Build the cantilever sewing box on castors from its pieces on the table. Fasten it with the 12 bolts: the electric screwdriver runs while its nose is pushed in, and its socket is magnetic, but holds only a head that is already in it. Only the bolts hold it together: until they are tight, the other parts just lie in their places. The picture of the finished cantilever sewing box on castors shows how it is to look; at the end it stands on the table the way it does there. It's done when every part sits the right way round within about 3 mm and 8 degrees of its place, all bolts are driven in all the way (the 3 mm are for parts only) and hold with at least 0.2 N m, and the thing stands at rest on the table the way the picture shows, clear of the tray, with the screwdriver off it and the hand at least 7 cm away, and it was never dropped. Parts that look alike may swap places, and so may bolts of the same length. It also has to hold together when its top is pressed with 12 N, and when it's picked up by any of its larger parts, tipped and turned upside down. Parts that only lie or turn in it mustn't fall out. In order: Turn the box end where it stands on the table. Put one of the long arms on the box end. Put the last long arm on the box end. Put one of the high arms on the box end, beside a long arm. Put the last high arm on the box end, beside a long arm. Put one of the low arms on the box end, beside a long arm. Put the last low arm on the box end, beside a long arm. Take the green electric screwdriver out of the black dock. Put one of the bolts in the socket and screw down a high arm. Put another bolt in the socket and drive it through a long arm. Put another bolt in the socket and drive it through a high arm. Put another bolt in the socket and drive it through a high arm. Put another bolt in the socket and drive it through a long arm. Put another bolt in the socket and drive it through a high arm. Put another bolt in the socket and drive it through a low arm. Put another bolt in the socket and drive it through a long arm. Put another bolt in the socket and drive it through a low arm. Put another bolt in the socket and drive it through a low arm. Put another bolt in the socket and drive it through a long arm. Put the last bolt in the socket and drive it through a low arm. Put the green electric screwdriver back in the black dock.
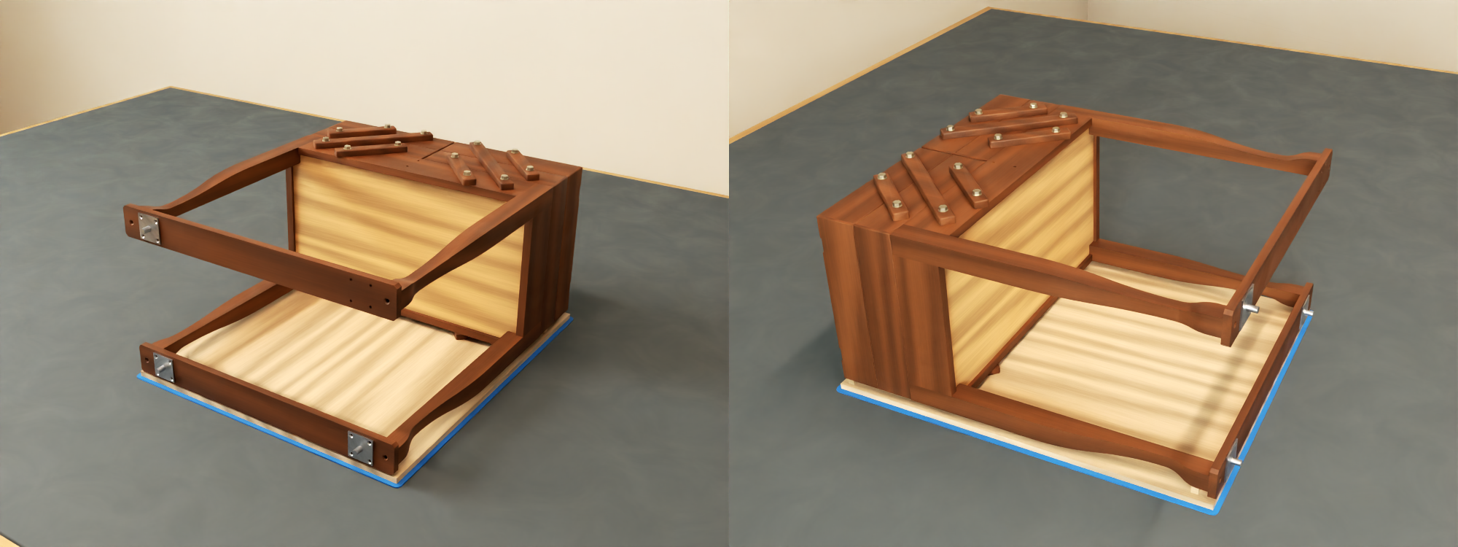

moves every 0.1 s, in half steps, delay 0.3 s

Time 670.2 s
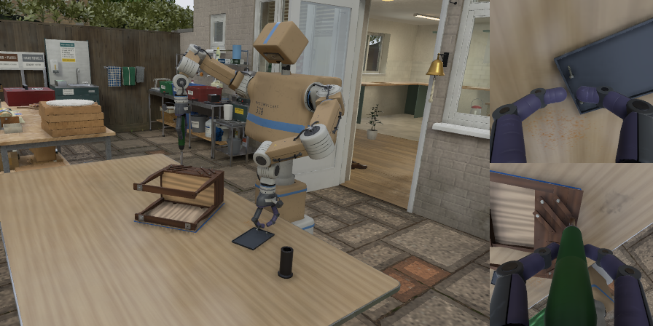C515 R432583659502600500516500599025t500479646i500521647e440497711 L525652577500600500419500441010t500514630i500487630e562559546

hold
hold
hold
Rt500502499
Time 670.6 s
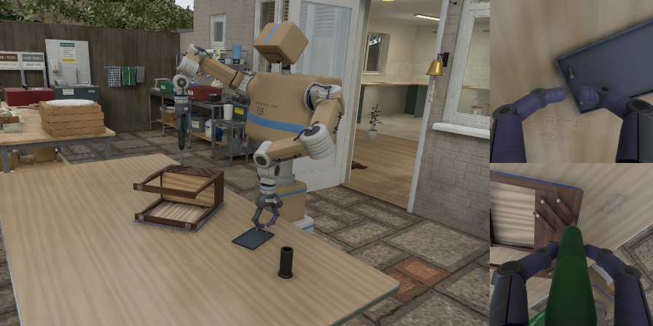C515 R432583659502600500516500599025t500479646i500521647e440497711 L525652577500600500419500441010t500514630i500487630e562559546

hold
R502502504i500497499
Rt500501500i500499500
Rt500499500i500502500
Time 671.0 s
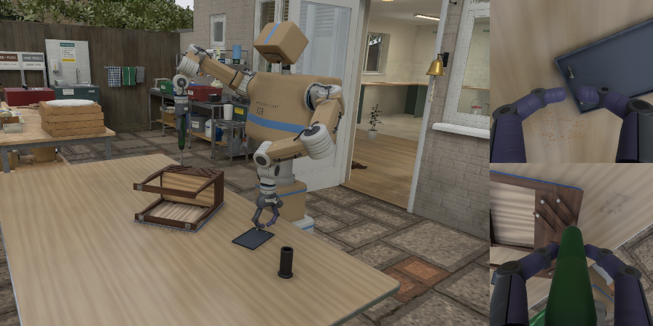C515 R432583659502600500516500599026t500479646i500521647e440497711 L525652577500600500419500441010t500514630i500487630e562559546

R502500501t500497500i500504500
Rt500496500i500504500
hold
Rt500498500i500502500
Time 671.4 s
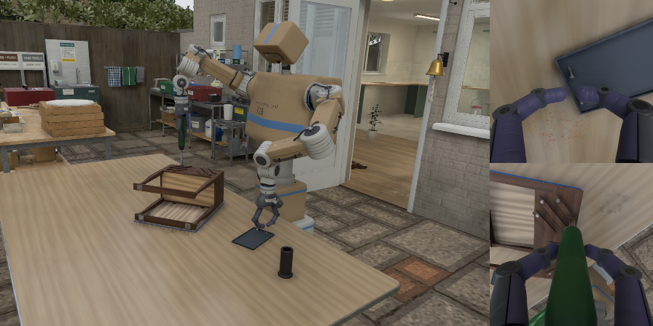C515 R432583659502600500516500599029t500477646i500523647e440497711 L525652577500600500419500441010t500514630i500487630e562559546

hold
Rt500499500
R501500503
R498500503501500503500
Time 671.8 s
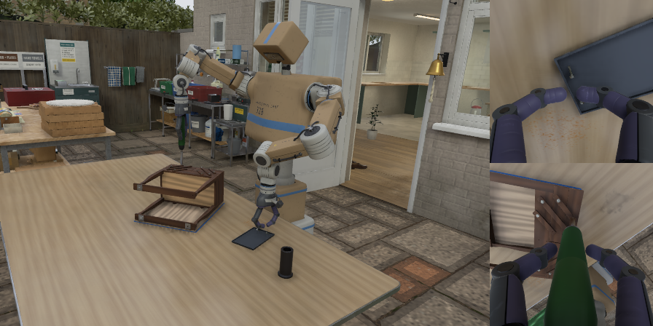C515 R433583659502600500516500599035t500474646i500526647e440497711 L525652577500600500419500441010t500514630i500487630e562559546

R498500503501500506500
hold
R501500503501500503500
Ri500499500
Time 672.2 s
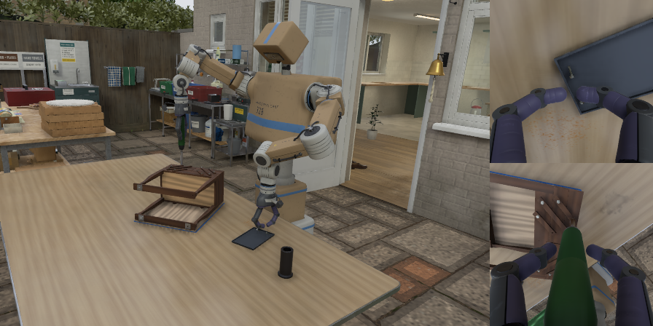C515 R432583659500600500516500599036t500474646i500526647e440497711 L525652577500600500419500441010t500514630i500487630e562559546

Rt500504500i500495500
hold
Rt500504500i500495500
Rt500504500i500495500
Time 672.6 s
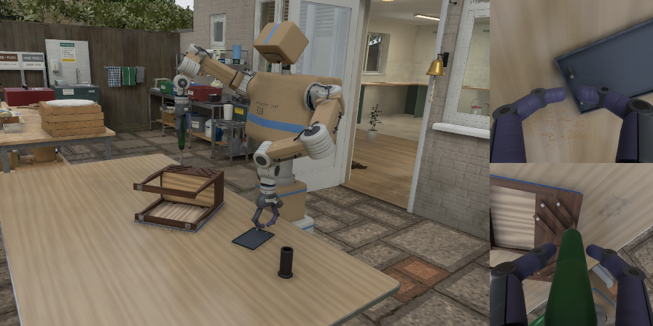C515 R432583659499600500516500599034t500474646i500525647e440497710 L525652577500600500419500441010t500514630i500487630e562559546

Rt500504501i500500499
Rt500506498i500489496
Rt500516493i500474489
Rt500525487i500461479
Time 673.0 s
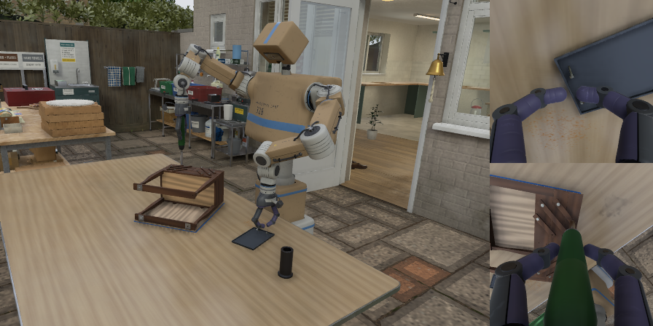C515 R432583659499600500516500599027t500478646i500522647e440497710 L525652577500600500419500441010t500514630i500487630e562559546

Rt500527487i500460478
Rt500527487i500460478
hold
hold
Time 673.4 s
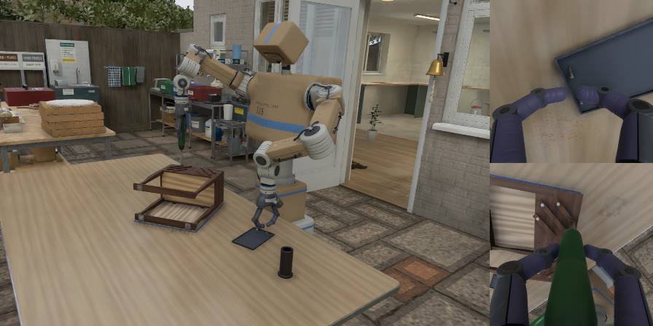C515 R432583659499600500516500599023t500480645i500520646e440497710 L525652577500600500419500441010t500514630i500487630e562559546

hold
hold
hold
hold
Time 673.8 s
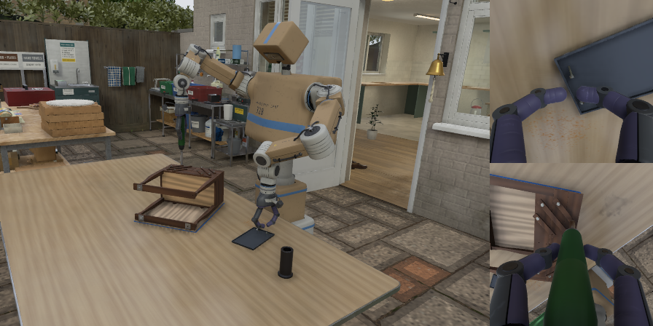C515 R432583659499600500516500599023t500480645i500520646e440497710 L525652577500600500419500441010t500514630i500487630e562559546

hold
hold
R501514503
R501530503
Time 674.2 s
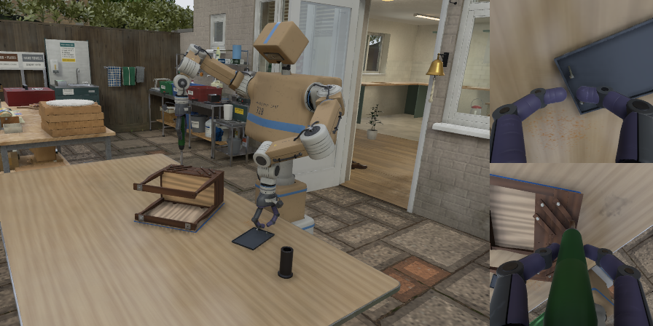C515 R432583659499600500516500599023t500480645i500520646e440497710 L525652577500600500419500441010t500514630i500487630e562559546

R502530504
Ri500460478
R499524504
hold
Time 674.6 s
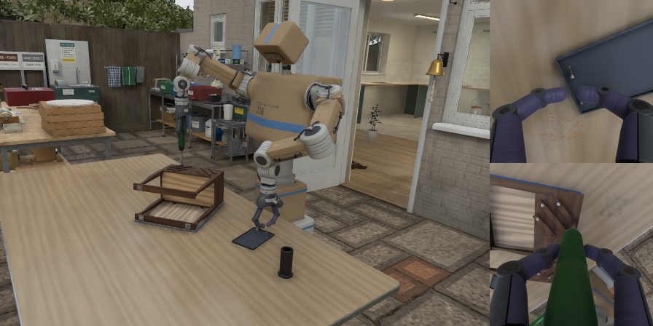C515 R432584659499600500516500599023t500481645i500520646e440498710 L526652577500600500419500441010t500514630i500487630e562559546

hold
hold
hold
hold
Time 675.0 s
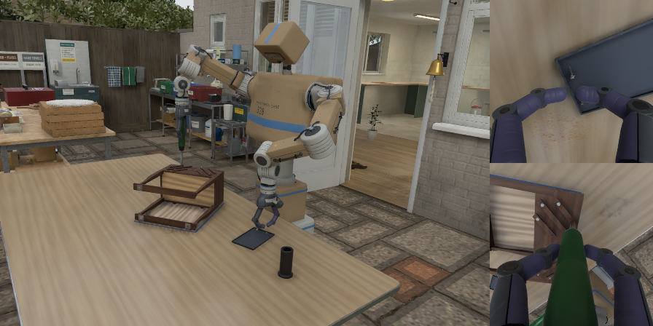C515 R432584658499600500516500599023t500481645i500520646e440498710 L525652577500600500419500441010t500514630i500487630e562559547

hold
hold
R500520507
hold
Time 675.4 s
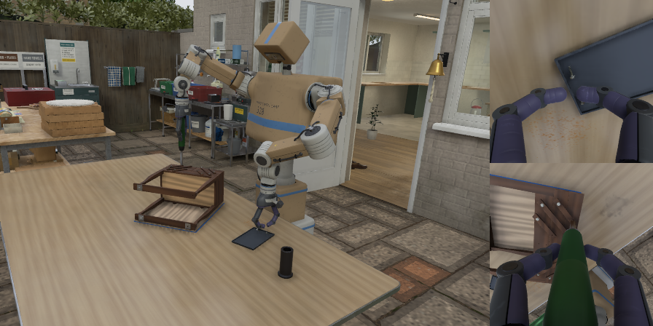C515 R432585658499600500516500599023t500481645i500520646e440498710 L525652577500600500419500441010t500514630i500487630e562559547

L502502497
L504508493
L506512494
L504512498
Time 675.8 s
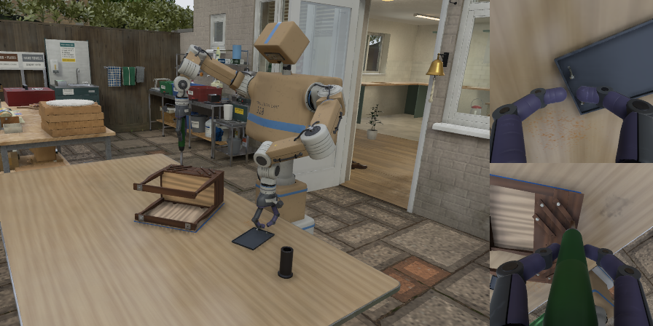C515 R432585659499600500516500599023t500481645i500520646e440498710 L526653576500600500419500441010t500514630i500487630e562559546

R499518504 L501510498
L502508501
R501520506 L501504503
L501502503
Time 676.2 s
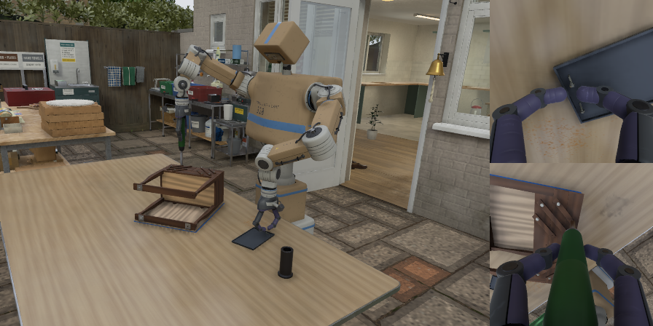C515 R432585658499600500516500599023t500481645i500520646e440498710 L526656575500600500419500441010t500514630i500487630e563560547

L501500503
hold
hold
hold
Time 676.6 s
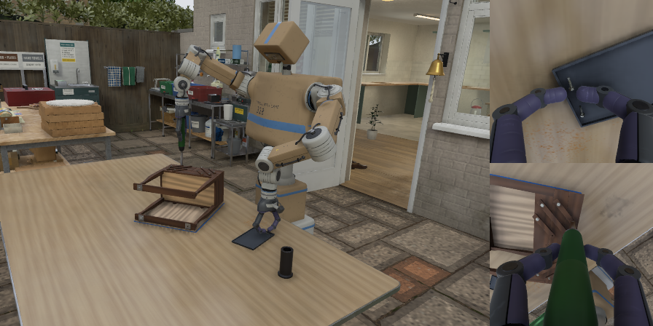C515 R432585658499600500516500599023t500481645i500520646e440498710 L526657575500600500419500441010t500514630i500487630e563561547

hold
hold
L499498502
L497498501
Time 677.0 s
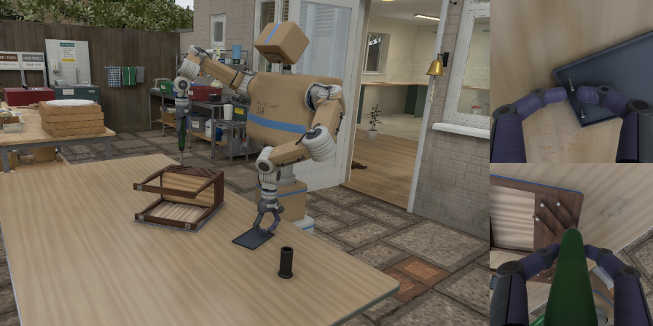C515 R432585658499600500516500599023t500481645i500520646e440498710 L527657575500600500419500441010t500514630i500487630e563561547

L494498498
L491500496e492492502
Re489518498 L489500495
L490500493
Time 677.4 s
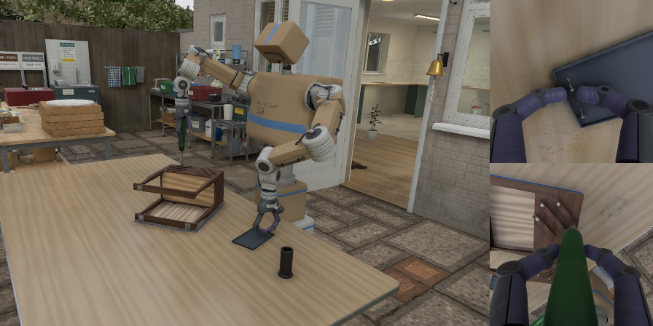C515 R432585658499600500516500599023t500481645i500520646e440498710 L526657575500600500419500441010t500514630i500487630e563561547

L493500496
L494498498
L497496501
L499492502
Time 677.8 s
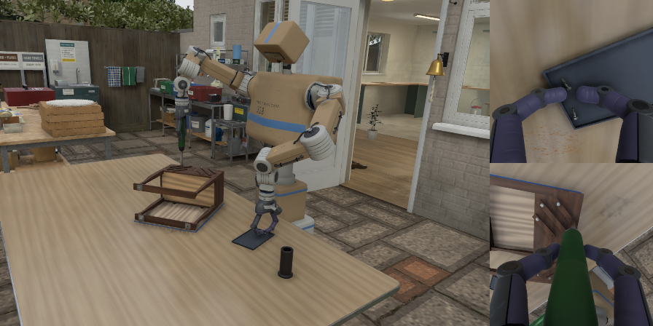C515 R432585658499600500516500599023t500481645i500520646e439499710 L524657573500600500419500441010t500514630i500487630e561560547

L502488501
L502484501
L503484502500518500500
L503484502500546500500
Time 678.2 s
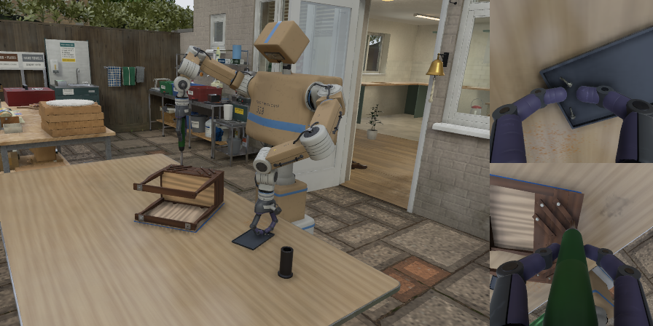C515 R432585658499600500516500599023t500481645i500520646e439499710 L524657573500600500419500441010t500514630i500487630e561559547

L504488501500562500500
L504492501500566500500
L504496501500566500500
L504496501500568500500
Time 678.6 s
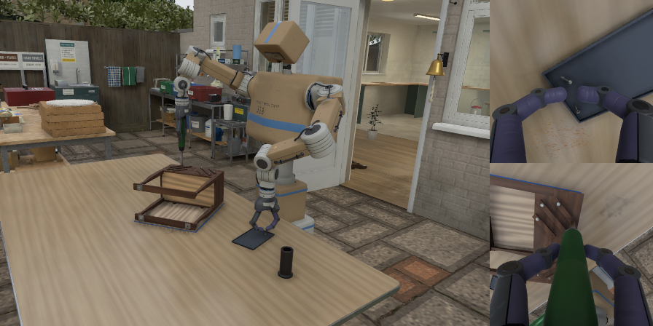C515 R432585658499600500516500599023t500481645i500520646e439499710 L524654573500600500406500465010t500514630i500487630e562557546

L504496501500566500500
L503496499498568499500
L503496499498566499500
L503496499500566500500
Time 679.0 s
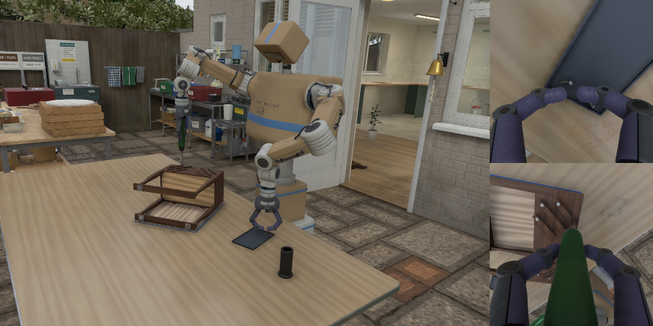C515 R432585658499600500516500599023t500481645i500520646e439499710 L525653573500600500401500512010t500514630i500487630e562555545

L504498501500568500500
L503496499500566500500e492486497
L503496499500566500500
L502496501500566500500
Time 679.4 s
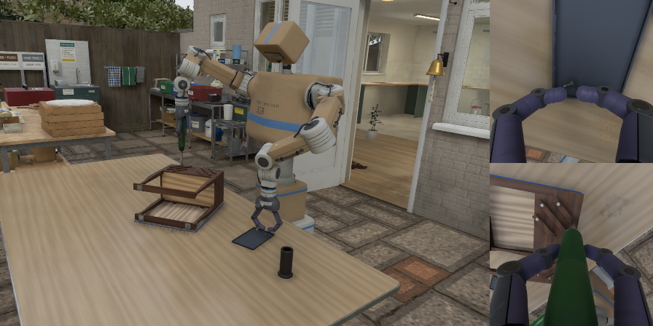C515 R432585658499600500516500599023t500481645i500520646e439499710 L526653572500600500417500556010t500514630i500487630e561553545

L503496499500566500500
L502496501500566500500
L504494501500566500500
L504494501500564500500
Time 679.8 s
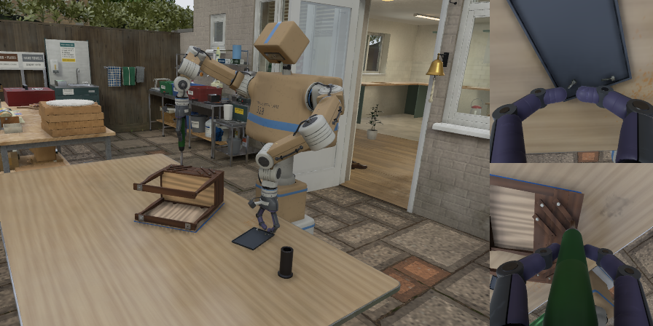C515 R432585658499600500516500599023t500481645i500520646e439499710 L526653572500600500453500588010t500514630i500487630e560551544

L504496501500548500500
hold
hold
hold
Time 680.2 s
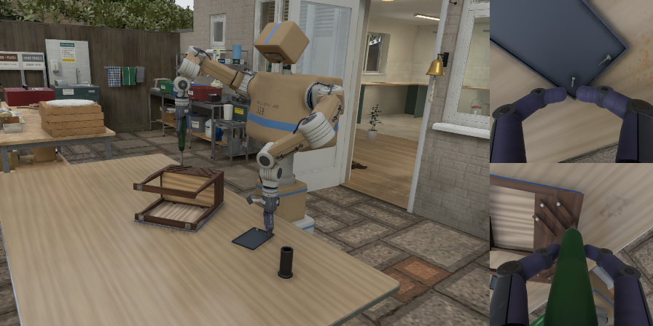C515 R432585658499600500516500599023t500481645i500520646e439499710 L527653571500600500494500600010t500514630i500487630e559549544

hold
hold
hold
hold
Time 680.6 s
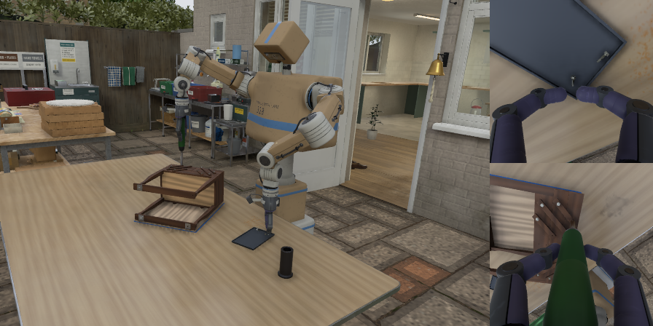C515 R432585658499600500516500599023t500481645i500520646e439499710 L527653571500600500496500600010t500514630i500487630e559549544

L499500502500502500500
L499506504501510498500
L499510504503516499500
L499514504504518501500
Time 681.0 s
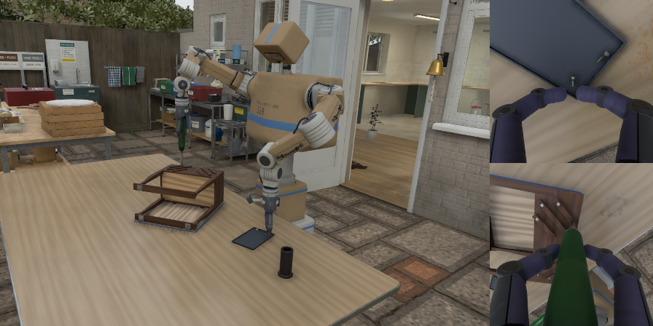C515 R432585658499600500516500599023t500481645i500520646e439499710 L527653571500600500496500600010t500514630i500487630e559549544

L501514503504516501500
L501512503503510499500
L501510503
L501508503
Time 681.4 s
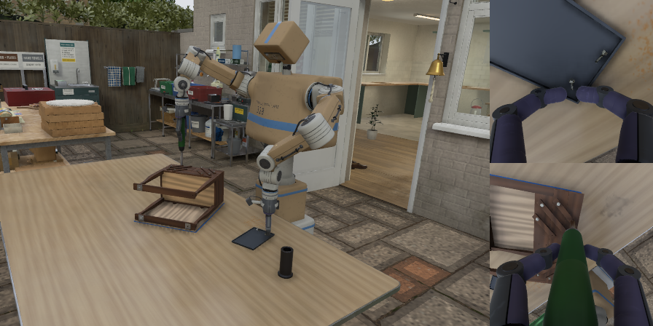C515 R432585658499600500516500599023t500481645i500520646e439499710 L527656572501600503508497600010t500514630i500487630e559550545

L499506502
hold
R499520504 Lt500501502
Li500499501
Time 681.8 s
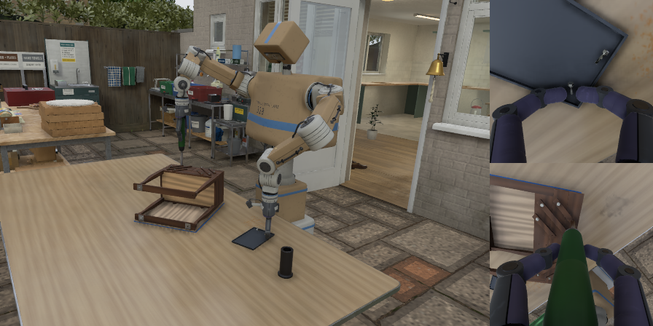C515 R432585659499600500516500599023t500481645i500520646e439499710 L527658572501600503509497600009t500513629i500487630e559551545

Lt500502502
Lt500502502
Li500499501
Lt500502503
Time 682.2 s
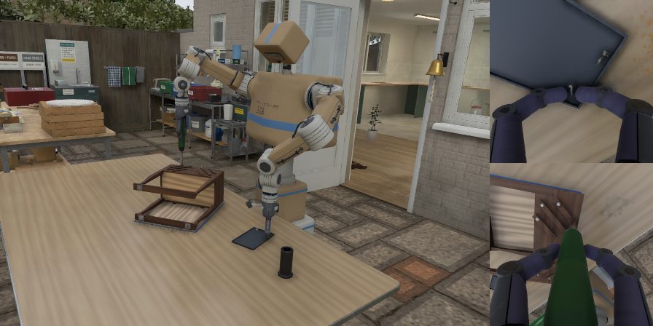C515 R432585658499600500516500599023t500481645i500520646e439499710 L527658572501600503509497600009t500513629i500487630e559551545

Lt500503503
Li500498501
L502502501t500499502i500502501
Lt500499500i500503499
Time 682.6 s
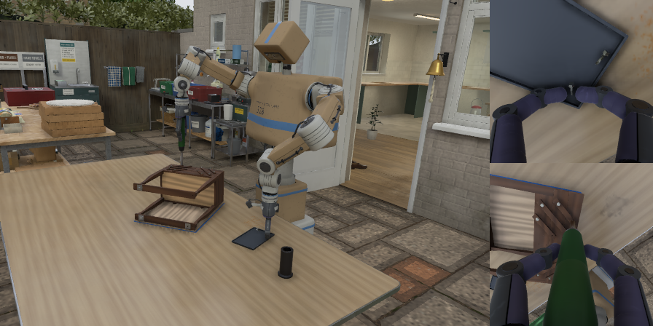C515 R432585658499600500516500599023t500481645i500520646e439499710 L527658572501600503509497600009t500513629i500487631e559551545

L502504501t500497499i500506497
Lt500497498i500506496
L502504504i500505498
L501504506
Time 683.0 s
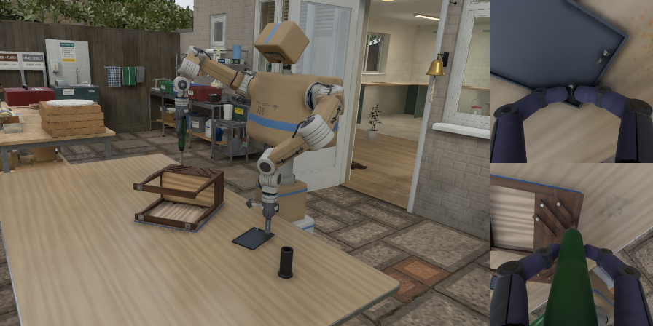C515 R432585658499600500516500599023t500481645i500520646e439499710 L527658571501600503509497600006t500512629i500489630e559551545

Lt500499500
L501498503500500500500i500503500
Lt500499500
Lt500499500i500503500
